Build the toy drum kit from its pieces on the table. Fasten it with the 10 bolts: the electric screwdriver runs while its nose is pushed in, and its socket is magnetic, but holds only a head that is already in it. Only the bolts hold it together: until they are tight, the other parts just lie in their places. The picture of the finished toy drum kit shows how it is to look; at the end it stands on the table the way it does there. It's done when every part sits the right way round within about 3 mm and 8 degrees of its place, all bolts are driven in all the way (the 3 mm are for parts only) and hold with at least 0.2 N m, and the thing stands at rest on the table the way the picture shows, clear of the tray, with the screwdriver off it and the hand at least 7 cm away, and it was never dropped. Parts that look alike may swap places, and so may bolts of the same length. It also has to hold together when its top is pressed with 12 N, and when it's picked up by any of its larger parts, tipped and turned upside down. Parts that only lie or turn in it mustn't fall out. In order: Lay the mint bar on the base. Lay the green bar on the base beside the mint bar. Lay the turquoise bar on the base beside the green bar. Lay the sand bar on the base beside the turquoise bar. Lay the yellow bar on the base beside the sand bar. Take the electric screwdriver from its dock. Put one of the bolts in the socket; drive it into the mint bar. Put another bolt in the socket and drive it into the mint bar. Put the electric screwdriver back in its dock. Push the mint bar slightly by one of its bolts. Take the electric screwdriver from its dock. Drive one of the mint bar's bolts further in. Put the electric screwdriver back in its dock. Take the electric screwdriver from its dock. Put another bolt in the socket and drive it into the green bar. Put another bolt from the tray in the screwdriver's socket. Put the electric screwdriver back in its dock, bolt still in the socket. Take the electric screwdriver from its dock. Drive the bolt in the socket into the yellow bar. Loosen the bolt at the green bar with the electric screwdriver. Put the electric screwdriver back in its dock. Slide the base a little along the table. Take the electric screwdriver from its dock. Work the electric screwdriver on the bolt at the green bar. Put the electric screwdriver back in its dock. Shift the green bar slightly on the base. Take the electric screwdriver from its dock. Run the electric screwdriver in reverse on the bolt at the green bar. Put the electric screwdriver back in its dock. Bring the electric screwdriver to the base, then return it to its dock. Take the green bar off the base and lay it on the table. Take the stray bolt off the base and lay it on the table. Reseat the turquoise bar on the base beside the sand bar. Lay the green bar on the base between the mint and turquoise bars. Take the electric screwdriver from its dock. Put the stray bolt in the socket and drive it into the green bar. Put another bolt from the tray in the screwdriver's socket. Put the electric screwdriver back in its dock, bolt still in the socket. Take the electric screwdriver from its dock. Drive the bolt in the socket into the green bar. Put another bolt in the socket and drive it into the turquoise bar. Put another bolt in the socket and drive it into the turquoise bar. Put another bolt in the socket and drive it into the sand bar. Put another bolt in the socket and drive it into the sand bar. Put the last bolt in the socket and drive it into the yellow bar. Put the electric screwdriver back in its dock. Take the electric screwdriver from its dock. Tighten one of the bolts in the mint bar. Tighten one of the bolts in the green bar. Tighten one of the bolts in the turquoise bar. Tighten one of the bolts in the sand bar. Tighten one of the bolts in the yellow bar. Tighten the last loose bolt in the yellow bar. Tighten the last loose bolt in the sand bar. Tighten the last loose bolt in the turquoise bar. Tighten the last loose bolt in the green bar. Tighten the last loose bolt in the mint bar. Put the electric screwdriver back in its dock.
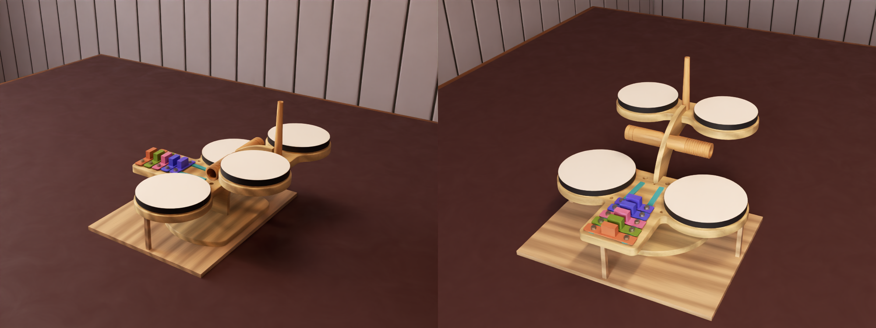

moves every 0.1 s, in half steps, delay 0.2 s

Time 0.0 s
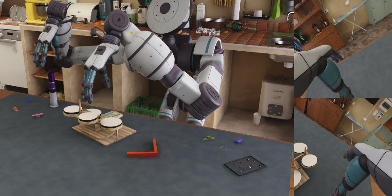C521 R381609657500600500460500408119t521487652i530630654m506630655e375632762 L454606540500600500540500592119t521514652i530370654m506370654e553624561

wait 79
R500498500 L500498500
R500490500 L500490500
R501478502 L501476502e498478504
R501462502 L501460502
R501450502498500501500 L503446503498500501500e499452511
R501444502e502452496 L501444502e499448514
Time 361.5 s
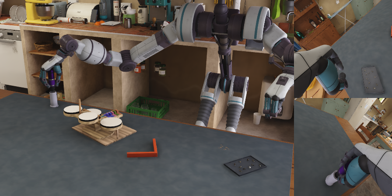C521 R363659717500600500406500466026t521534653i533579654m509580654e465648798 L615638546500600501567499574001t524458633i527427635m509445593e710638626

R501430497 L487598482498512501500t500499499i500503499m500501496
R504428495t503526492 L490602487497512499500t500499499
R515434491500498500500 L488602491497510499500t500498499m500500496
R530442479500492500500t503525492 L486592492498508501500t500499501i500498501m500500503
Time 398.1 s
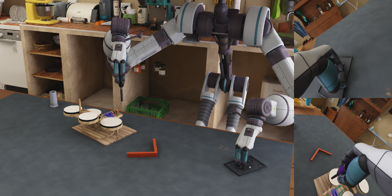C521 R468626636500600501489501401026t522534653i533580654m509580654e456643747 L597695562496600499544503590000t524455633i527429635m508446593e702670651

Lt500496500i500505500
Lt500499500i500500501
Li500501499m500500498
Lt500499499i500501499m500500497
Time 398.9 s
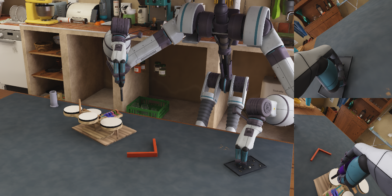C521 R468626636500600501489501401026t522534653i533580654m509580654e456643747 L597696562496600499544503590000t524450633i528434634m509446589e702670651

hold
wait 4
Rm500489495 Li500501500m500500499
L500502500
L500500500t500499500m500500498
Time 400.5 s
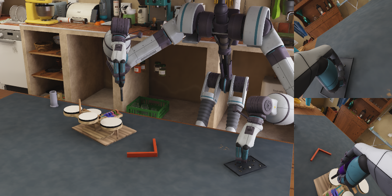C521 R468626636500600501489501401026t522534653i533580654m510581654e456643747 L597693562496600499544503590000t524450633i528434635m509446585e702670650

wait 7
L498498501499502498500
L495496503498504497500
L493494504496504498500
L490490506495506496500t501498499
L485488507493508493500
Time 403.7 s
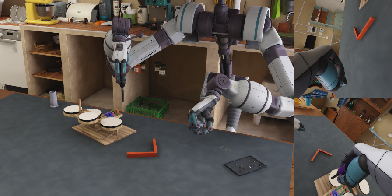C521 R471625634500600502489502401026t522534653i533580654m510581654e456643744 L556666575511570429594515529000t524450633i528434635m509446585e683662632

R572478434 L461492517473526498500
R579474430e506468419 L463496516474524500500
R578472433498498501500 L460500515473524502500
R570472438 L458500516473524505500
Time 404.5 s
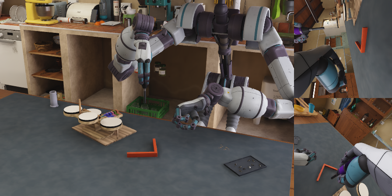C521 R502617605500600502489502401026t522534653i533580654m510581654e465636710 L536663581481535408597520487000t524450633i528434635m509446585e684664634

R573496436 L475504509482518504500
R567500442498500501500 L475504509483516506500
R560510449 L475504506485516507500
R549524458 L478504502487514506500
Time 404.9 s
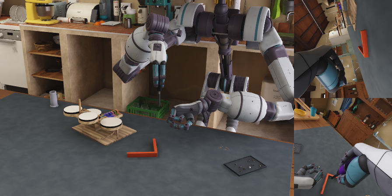C521 R515616593500600502489502401026t522534653i533580654m510581654e473634695 L530664582470524408594520474000t524450633i528434635m509446585e684666636

R538534467m499489496 L481504500490510504500
R524536478 L483502503492508503500
R513532487 L489500505494506501500
R509524492 L495500503496504500500
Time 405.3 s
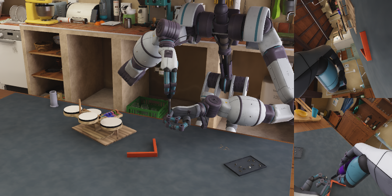C521 R524624585499600502489502401026t522534653i533580654m509580654e479636690 L525664583461515409591520465000t524450633i528434635m509446585e683669638

R507514496t501524493 L499498503497502502500
L500498500498502501500
hold
hold
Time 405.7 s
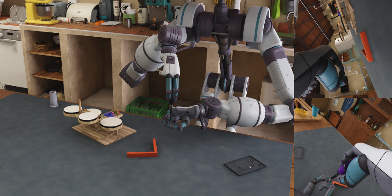C521 R525627585499600501489501401026t522534653i533580654m509581654e480638690 L525664583460513409591520463000t524450633i528434635m509446585e683669639

hold
Rt502523493
hold
hold
hold
Rt502524493
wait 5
Rt502523493
hold
hold
R501502502
R501510502t502524493
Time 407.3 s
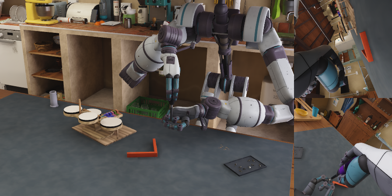C521 R525627585499600501489501401026t522534653i533580654m509581654e480638690 L525664583459513410590520462000t524450633i528434635m509446585e683669639

R501520502
R501526502
R503524501
R503516501
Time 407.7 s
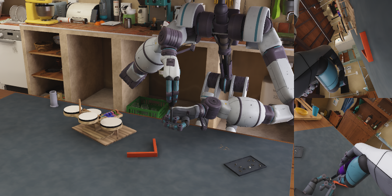C521 R525631585500600501489501401026t522534653i533580654m509581654e480641692 L525664583459513410590520462000t524450633i528434635m509446585e683669639

R503508501
R503506501t502523493
R500504500
hold
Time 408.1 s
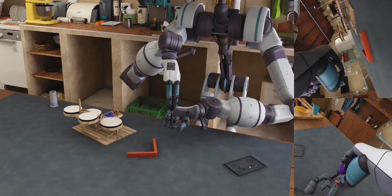C521 R525634585499600501489501401026t522534653i533580654m509581654e481642693 L525664583459513410590520462000t524450633i528434635m509446585e683669639

Rt502524493
R501500502
hold
hold
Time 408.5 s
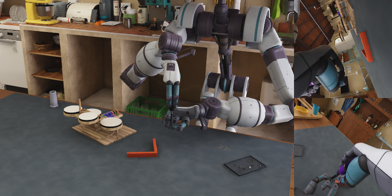C521 R525634585499600501489501401026t522534653i533580654m509581654e481642693 L524664583459513410590520462000t524450633i528434635m509446585e683669639

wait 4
Rt502523493 Lt500497499i501503498m500499499
Lm500499498
hold
hold
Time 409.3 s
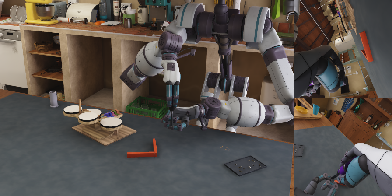C521 R525634585499600501489501401026t522534653i533580654m509581654e481642693 L525664583459513410590520462000t524450633i528434635m509445584e683669639

Rt502524493
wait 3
R500502500 L501498502
R500504500
R502508499
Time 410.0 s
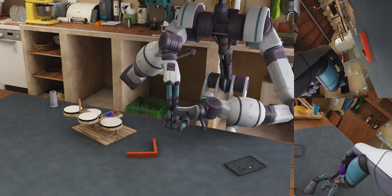C521 R525634585499600501489501401026t522534653i533580654m509581654e481642693 L525664583459513410590520462000t524450633i528434635m509445583e683669639

R502510499
R500512500 L500496500499500498500
R498510501 L501494502497500495500e502478477
R498508501 L501494502495500489500t499497498i500503499
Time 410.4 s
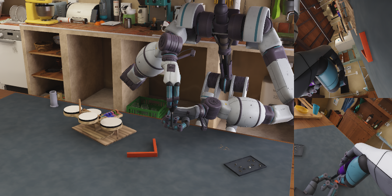C521 R525635585499600501489501401025t521534653i533580654m509581654e481643694 L525664583460513410591520462000t525450633i528434635m509445583e683669639

R500506500 L500494500494500483500
L500494500492500479500m500500499
Rt503523493 L502496499492500479500t498496498
L501496502498500489500
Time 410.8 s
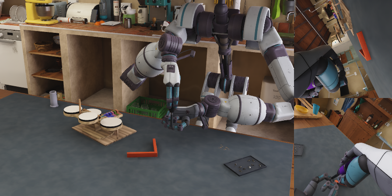C521 R525636585499600501489501401025t521534653i533580654m509581654e481643694 L525664583461513409592508462000t526450633i528436635m509445582e683661631

L501496502506500506500
L499498503511500521500
Rt503524493 L501498502511500529500
L501498502511500529500
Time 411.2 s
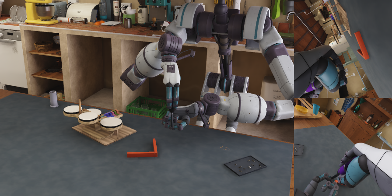C521 R525636585500600501489501401025t521534653i533580654m509580654e481643694 L525664583461514409592510462000t526450633i528436635m509445582e683662632

L501498502510500524500
R501502502 Lt499496498
R501496502 L501498502497498499500
R498494501 L500496500495498492500
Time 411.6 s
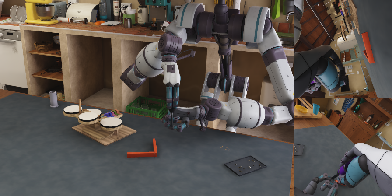C521 R525636585499600501489501401025t522534653i533580654m509580654e481643694 L525664584458514410589527463000t526450633i528436635m509445582e682673643

R498494501 L502500499495500489500
R499494503 L503502501496500490500i500502499
R501492502
R500490500t502524493
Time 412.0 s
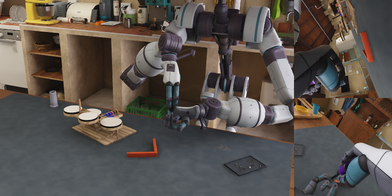C521 R525635585499600501489501401026t522534653i533580654m509580654e481643694 L525664583460513409590520463000t525449633i528436635m509445582e683669639

R500484500
R500476500 L500500500
R498466501
R498464501 Li500503499
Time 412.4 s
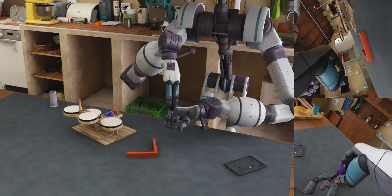C521 R525632585500600501489501401026t522534653i533580654m509580654e481642693 L525664584460513409591520463000t525449633i528436635m509445582e683669638

R500470500
R500480500 Lm500500499
Li500502499m500500501
R500496500
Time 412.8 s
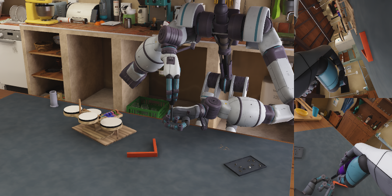C521 R525627585499600501489501401026t522534653i533580654m509580654e480639690 L525664584460513409591520463000t525450633i528436635m509445582e683669638

Lm500500502
L500500500m500500502
hold
hold
hold
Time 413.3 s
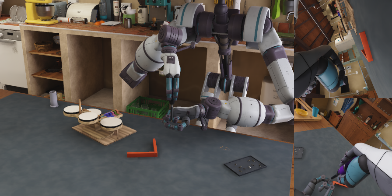C521 R525627585499600501489501401026t522534653i533580654m509580654e480639690 L525664583460513409591520463000t525449633i528436635m509445584e683669638

hold
hold
hold
hold
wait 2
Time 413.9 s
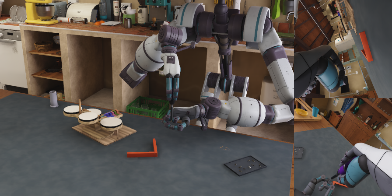C521 R525627585499600501489501401026t522534653i533580654m509580654e480639690 L525664583460513409591520463000t525449633i528436635m509445584e683669638

hold
hold
hold
Rt501524493
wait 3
R499494503
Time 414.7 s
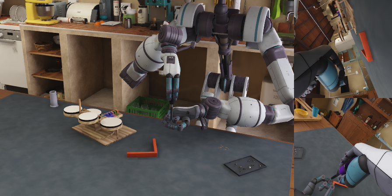C521 R525627585499600501489501401026t521534653i533580654m509581654e480639690 L525664583460513409591520463000t525449633i528436635m509445584e683669638

R497484507
R490472514e487482501
R480458524t502523493
R467454537
R453460553
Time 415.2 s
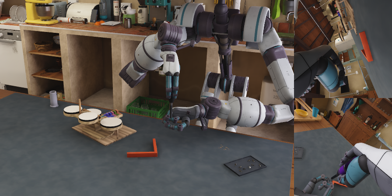C521 R524623587499600501489501401026t521534653i533580654m509581654e478636691 L525664583460513409591520463000t525449633i528436635m509445584e683669638

R440476566t502524493e444482558
R432492573503500501500 L502498499502500499500t500500499i500498500m500500502
R429504575 L511498495505500497500t499504500i499494501m500501506
R434516576 L528498485515498493500t500506500i499493501m500499505
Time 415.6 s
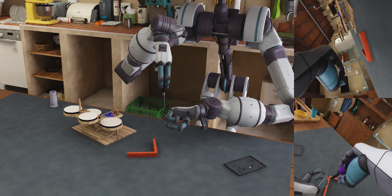C521 R511616600499600501489501401026t521534653i533580654m509581654e468633702 L525664583460513409591520463000t525450633i528436635m509445585e683668638

R439522576 L551498473524496490500t500505500m500499504
R441528572 L575496465534494483500m500500503
R442532566 L587498462542494481500i500499500m500501503e573372429
R442534562 L593496456546494479500
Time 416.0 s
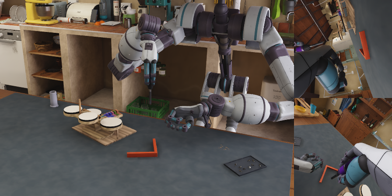C521 R499620614499600501489501401026t521534653i533580654m509581654e460637721 L533665580463527411592519467000t524455633i527429636m509445590e692655629

R442534562 L593498452548494479500
R440534563t503523493 L585498452548494482500
R440536566 L579504453546494483500
R440538566e483492612 L580510455548494482500
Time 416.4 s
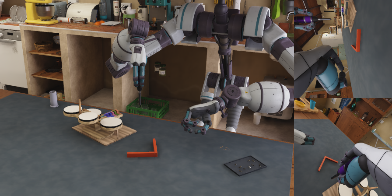C521 R487628627499600501489501401026t521534653i533580654m509581654e455640741 L552665571472557423596515477000t524455633i527428636m509446593e706628618

R440538566t502524493 L584516453549492484500
R440536566 L585524452548492487500
R446534562 L585536454548494487500
R456526551 L585538454546494488500
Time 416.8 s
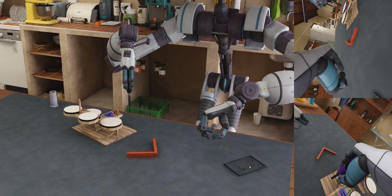C521 R475636641499600502489501401026t522534653i533580654m509580654e452638765 L570669563484582445598510486000t524455633i527428636m509446593e713610616

R468518539 L583540455546494490500
R480510524 L584548450546494490500
R488504515501500502500 L582550449544494491500
L574550456541494494500
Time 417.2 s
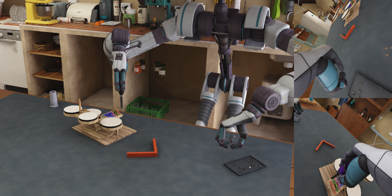C521 R466641651499600502489501401026t522534653i533580654m509580654e452634779 L588678555492596473600506492000t524455633i527428636m509446593e715607616

R498500501 L562540466534494493500
L542528476523496495500
L525518487512498497500
hold
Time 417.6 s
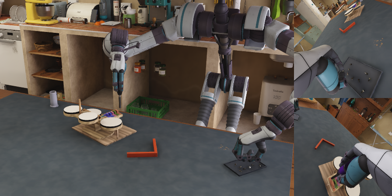C521 R465642652498600502489502401026t522534653i533580654m509580654e452634780 L602687548497600500600503497000t524455633i527428636m509446593e712611615

L503502498
hold
Rt502523493
hold
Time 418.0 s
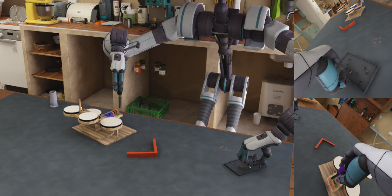C521 R465642652498600502489502401026t522534653i533580654m509580654e452634780 L604689547497600503600503498000t524455633i527428636m509446593e712611615

hold
Rt502524493
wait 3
Re493486507
Re483464515 Le500494496
Re479450520
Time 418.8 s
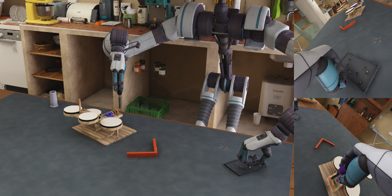C521 R465642652498600502489502401026t522534653i533580654m509580654e451633780 L604689547497600503600503498000t524455633i527428636m509446593e712611615

Re483454518
Rt502523493
hold
hold
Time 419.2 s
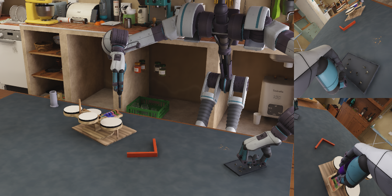C521 R465642652498600502489502401026t522534653i533580654m509580654e448625783 L604689547497600503600503498000t524455633i527428636m509446593e712611615

hold
Rt502524493
hold
hold
hold
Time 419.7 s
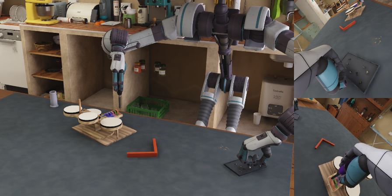C521 R465642652498600502489502401025t522534653i533580654m509580654e448625783 L604689547497600503600503498000t524455633i527428636m509446593e712611615

hold
hold
hold
Rt502523493
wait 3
Rt502524493
R502500499
R501506497
R501512497
R502514496
